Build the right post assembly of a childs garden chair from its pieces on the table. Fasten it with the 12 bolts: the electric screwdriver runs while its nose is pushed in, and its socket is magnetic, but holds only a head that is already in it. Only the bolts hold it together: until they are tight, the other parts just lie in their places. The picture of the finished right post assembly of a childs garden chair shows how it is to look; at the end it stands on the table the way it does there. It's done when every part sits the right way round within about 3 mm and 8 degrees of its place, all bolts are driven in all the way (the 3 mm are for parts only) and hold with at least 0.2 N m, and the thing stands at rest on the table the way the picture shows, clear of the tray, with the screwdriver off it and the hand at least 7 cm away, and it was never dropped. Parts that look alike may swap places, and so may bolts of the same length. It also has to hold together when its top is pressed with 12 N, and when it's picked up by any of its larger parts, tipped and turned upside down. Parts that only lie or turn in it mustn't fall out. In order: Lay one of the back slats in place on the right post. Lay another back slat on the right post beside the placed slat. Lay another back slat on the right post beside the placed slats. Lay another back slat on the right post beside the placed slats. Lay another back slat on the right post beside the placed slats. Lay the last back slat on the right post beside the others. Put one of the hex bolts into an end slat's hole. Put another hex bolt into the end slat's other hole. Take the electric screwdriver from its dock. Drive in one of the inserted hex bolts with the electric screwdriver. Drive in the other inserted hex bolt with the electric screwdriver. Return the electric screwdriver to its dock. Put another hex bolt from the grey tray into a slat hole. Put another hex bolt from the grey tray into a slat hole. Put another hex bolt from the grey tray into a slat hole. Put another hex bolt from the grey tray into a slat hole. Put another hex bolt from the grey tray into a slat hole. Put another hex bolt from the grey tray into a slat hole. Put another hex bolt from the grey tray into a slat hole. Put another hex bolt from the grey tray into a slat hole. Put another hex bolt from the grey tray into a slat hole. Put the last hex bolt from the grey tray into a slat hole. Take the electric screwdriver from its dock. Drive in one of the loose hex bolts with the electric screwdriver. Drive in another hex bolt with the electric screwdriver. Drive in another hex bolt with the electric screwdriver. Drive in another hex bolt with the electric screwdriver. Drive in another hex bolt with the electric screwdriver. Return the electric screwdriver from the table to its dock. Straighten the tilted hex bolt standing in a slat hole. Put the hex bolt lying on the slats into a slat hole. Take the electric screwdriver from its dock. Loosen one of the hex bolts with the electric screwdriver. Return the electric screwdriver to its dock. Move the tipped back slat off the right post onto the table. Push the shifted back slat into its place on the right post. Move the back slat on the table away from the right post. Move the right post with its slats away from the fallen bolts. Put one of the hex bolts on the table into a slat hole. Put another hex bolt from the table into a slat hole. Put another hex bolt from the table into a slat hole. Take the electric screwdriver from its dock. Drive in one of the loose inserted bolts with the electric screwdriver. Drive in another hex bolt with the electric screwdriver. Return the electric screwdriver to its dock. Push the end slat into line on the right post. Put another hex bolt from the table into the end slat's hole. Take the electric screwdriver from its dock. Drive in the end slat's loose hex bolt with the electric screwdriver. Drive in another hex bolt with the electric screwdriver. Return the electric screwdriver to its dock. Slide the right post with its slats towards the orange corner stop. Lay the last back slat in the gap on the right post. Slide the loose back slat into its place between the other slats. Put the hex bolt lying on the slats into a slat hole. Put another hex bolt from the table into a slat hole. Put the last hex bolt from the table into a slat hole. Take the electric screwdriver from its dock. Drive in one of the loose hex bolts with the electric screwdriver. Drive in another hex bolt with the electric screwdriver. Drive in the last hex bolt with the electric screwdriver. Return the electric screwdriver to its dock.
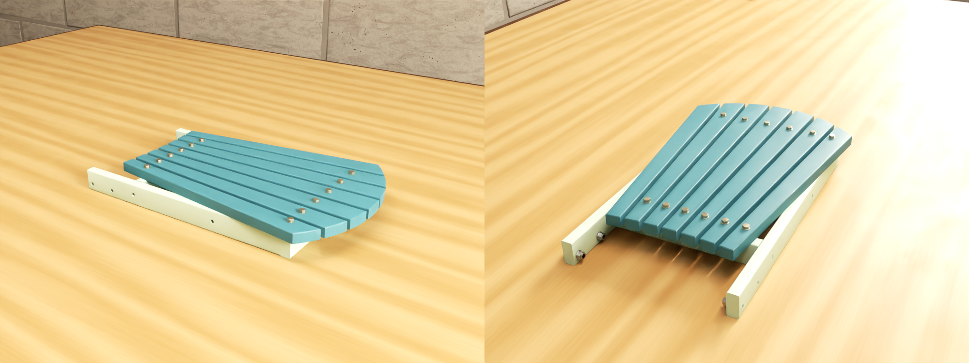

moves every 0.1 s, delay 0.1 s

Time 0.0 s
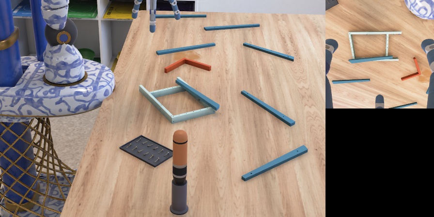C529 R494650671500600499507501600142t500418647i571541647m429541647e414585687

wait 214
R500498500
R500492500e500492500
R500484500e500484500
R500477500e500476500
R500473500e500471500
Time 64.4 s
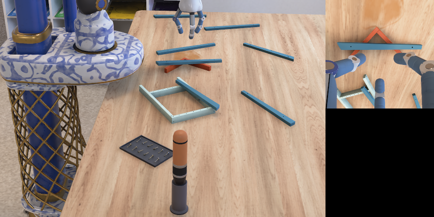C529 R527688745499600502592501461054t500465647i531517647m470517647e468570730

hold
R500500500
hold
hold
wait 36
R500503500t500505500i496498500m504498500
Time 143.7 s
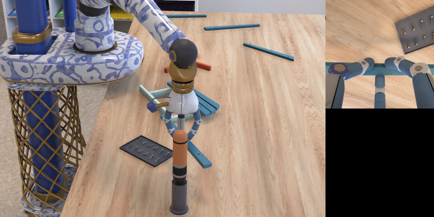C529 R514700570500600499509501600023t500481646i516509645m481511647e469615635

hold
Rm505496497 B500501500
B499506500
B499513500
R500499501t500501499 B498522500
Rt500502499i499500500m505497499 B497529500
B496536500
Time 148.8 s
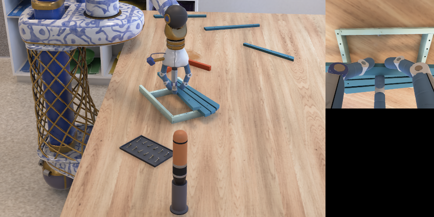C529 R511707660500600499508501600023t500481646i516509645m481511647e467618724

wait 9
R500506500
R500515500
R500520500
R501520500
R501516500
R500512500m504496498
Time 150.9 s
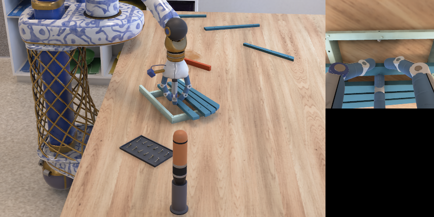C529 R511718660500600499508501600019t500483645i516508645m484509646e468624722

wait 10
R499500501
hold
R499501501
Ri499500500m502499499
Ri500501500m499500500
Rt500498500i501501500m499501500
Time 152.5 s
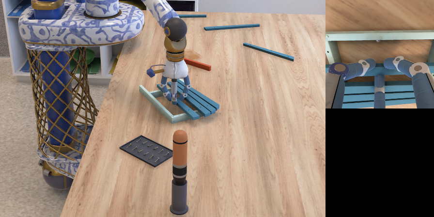C529 R511718661500600499508501600019t500483645i515508645m484509646e468623722

Rt500497500i502502500m498501500
Rt500496500i503502500m497501500
Rt500496500i503502500m497502500
Rt500497501i503502501
Rt500497501
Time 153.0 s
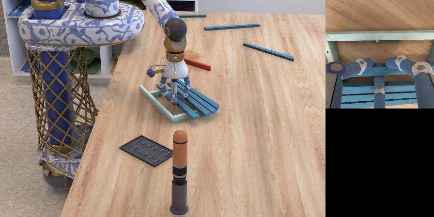C529 R511718661500600499508501600027t500479645i518510645m480511646e468624722

Rt500497501i502502501m498501500
Ri502502501m499501501
R500498500501500498500m499501501
R499495500503500494500
R498493499504500490500
R496494498505500488500
R497496498505500489500t500495501i505503501m496502500
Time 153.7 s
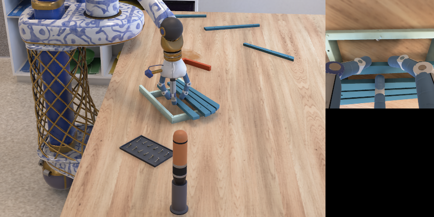C529 R511716661509599504508495600033t500475646i521512646m478513647e462623720

R498498499503501493500t500489501i509505501m491505500
R500500500t500485500i513508500m487508500
R503500502t500483500i515509500m485509500
R503501502t500483500i516509500m484509500
R503501503t500482500i517509500m484509500
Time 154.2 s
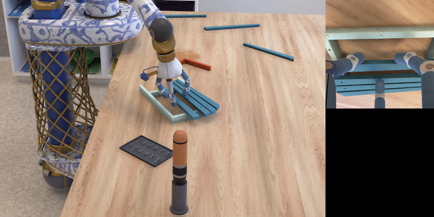C529 R511715661517598508508491599062t500460647i533520647m466520647e459624719

R503501503t500482500i517509500m483509500
R504501503t500482499i516509499m484509499
R504501503t500484499i516509499m484509499
R504501503t500483499i516509499m484509499
R504500502t500489501i513508500m487507500
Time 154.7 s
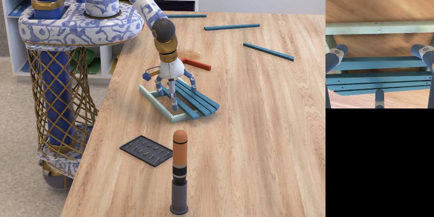C529 R513716662517598508508491599125t500429646i561535647m439535647e460623720

R504500502
R504500503t500496500
R504500503
R503499503
R503499502
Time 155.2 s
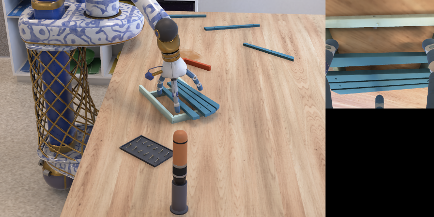C529 R514716664517598508508491599142t500418647i572541647m429541647e461623720

R503499502
R503499502
hold
R503500502
R504500502
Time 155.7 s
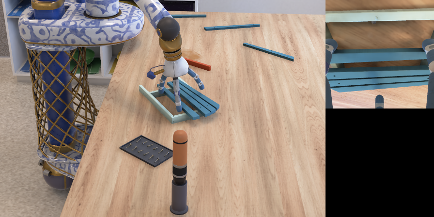C529 R516716665517598508508491599142t500417646i572541647m429541647e462622720

R506500503
R507500503
R507500503
R506500502
R506500502
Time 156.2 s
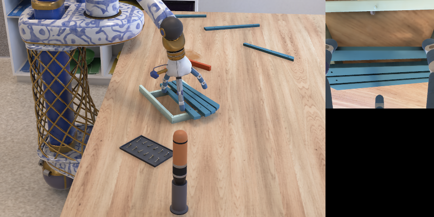C529 R519716666517598508508491599142t500417646i572541647m429541647e464622721

R505500502
R504499502
R502499501
hold
hold
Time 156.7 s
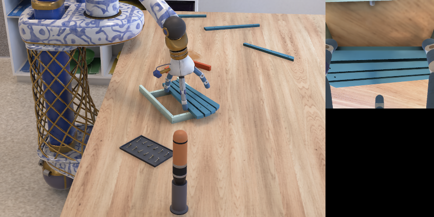C529 R521716667517598508508491599142t500417646i572541647m429541647e465622721

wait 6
R500496500500500501500
R498489499499500502500
R498480500498500504500
R499474501498500505500
R501472501498500506500
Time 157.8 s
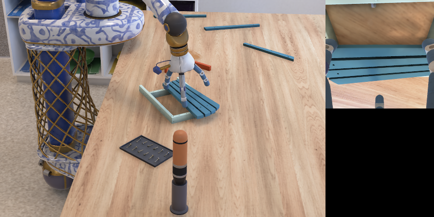C529 R520710667514599506509493599142t500417646i572541647m429541647e466618724

R501473502498499507500
R501475503498499507500
R502477503498500506500
R501481502498500505500
R501484501498500504500
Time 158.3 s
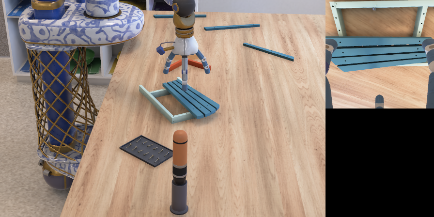C529 R520698668504600502509498600142t500417646i572541647m429541647e469612727

R501489501499500503500
R501494501
hold
hold
hold
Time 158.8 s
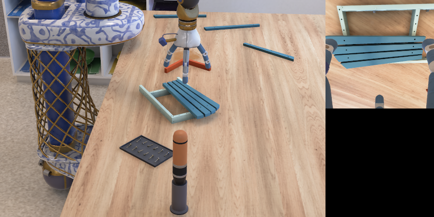C529 R521693668500600500509500600142t500417646i572541647m429541647e471610729

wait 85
R501500502t500504500i496498500m503499500
R504500511500503500500t500506500i495497500m505498500
R508500522500506500500t500508500i493496500m507497500
R511499531500509500500t500509500i494496500m507496500
R514499538500511500500t500505502i493496502m507496502
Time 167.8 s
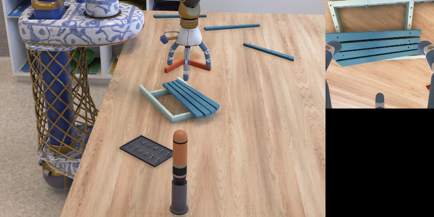C529 R523694676500600499516501599131t500427647i564537647m437537647e471604733

R517499544500512500500t500513503i482490503m518490503
R519499549500513500500t500514502i481489502m519489502
R519499550501514500500t500521501i473485500m527484500
R518500551501514500500t500516499i481489498m519488498
R519500551501514500500t500519496i480488494m520488494
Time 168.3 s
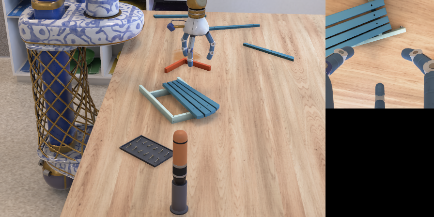C529 R531694701500600499539501592072t500450649i535521649m465520649e475592745

R519499552501514500500t500523493i480488490m520489490
R519499551501514500500t500524493i480488490m520489490
R519499551501514500500t500501501i508505502m492505502
R520499551500514500500
R520499551500514501500t500492504i513508506m486508506
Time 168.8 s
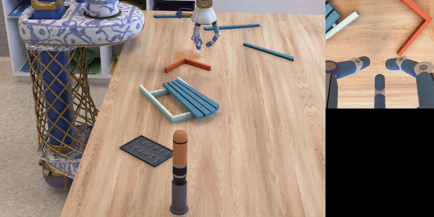C529 R540693729500600499562501579045t500467646i525515645m475515645e480584759

R520499551501514501500t500498501i505503502
R520499551501514500500
R519500551501514500500
R519500551500514500500
R520500552500514500500
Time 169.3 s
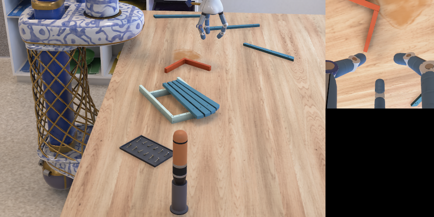C529 R548693753499600500578501562054t500465647i530518647m469518647e484582770

R520499551500514500500
R519499550501514500500
R519500550501514499500
R519500550500514499500
R519499550500514500500
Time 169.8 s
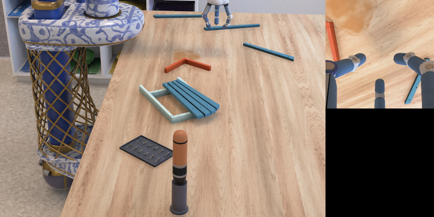C529 R556693780499600500591501540054t500465647i530518647m469518647e490582784

R519499550500514500500
R519500550501514500500
R519500551501514499500
R520499552500514500500
R520498552500514500500
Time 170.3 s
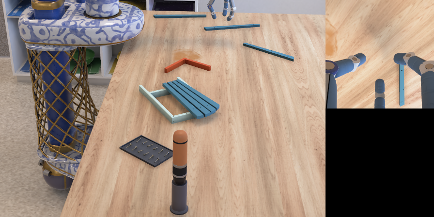C529 R566693810499600500599501513054t500465647i530518647m469518647e497587801

R519499551500514499500
R518500550500514499500
R518500550501514499500
R518500546501513499500
R516500543500512499500
